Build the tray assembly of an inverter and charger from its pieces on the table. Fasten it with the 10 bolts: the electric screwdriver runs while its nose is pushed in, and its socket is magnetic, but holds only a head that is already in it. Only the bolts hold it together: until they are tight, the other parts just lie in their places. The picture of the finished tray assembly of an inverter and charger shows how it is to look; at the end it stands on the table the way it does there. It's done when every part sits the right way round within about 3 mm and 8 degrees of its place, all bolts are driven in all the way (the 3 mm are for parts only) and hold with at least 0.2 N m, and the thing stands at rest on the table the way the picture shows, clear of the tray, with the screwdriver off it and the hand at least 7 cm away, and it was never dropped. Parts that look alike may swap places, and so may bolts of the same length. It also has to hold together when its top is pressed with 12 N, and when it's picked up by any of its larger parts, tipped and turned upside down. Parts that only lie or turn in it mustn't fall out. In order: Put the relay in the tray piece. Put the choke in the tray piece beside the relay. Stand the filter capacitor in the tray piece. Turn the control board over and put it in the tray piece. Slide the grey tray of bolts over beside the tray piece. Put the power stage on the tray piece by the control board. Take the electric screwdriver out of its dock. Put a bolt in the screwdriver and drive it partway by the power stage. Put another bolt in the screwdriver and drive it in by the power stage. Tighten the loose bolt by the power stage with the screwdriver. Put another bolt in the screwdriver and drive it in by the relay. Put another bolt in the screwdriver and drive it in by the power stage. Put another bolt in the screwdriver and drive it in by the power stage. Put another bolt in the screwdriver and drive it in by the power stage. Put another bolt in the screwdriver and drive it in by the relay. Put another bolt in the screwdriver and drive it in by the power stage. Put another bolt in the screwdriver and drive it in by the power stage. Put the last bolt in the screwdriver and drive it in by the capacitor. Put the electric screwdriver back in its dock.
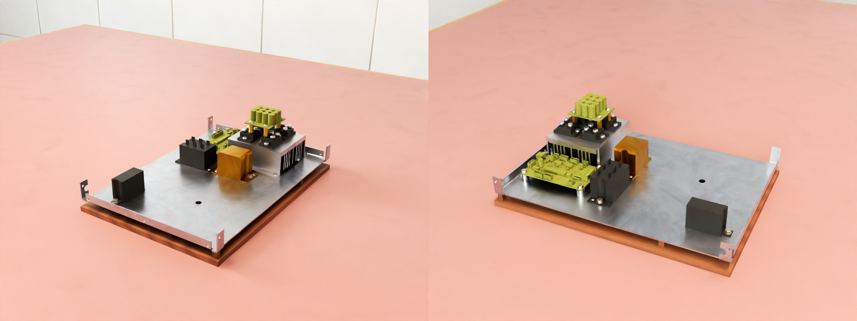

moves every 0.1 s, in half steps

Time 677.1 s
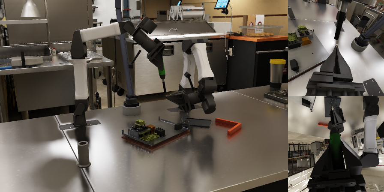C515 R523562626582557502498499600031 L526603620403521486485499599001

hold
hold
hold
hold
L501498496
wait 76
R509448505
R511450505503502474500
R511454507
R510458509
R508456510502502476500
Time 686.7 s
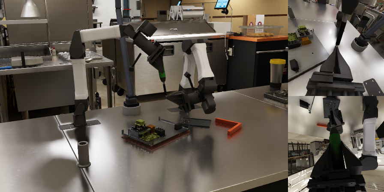C515 R524565628583556502498500600031 L526603620403521486485499599001

hold
R512458501
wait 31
R510458501505502481500 L501496496
R504486501505502497500 L500484492497496503500
R498520499505500518500 L499472487493494504500
R506528500503500526500 L499468487492494506500
R516524500502500530500 L500468485
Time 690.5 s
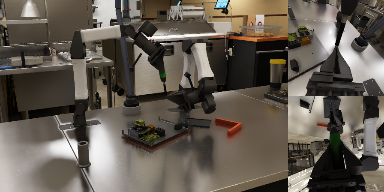C515 R525566628581558502498499600031 L526602620403521486485499599001

R523518500503500526500 L502470486
R525516501
R516524500502500517500 L502462484494492509500
R508540500500500516500 L502454478494490513500
R504560501499500520500 L503442474493486517500
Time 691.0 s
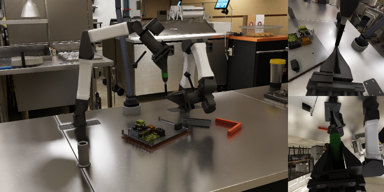C515 R528567628576565502498499600031 L526602620403521486485499599001

R501580502499500527500 L502432469494484521500
R501586502498500529500 L503430468494482521500
R500580500 L502434469
R507550498500500516500 L502454476499486518500
R515512498499500504500 L500476485504490516500
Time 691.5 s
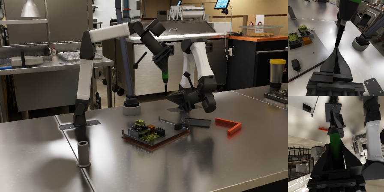C515 R528568627575566502498499600031 L526602620403522486486500599001

R519490499501500496500 L500490494507494512500
R521480499502500492500 L498496499509496511500
R520478501503500490500 L498498501
hold
hold
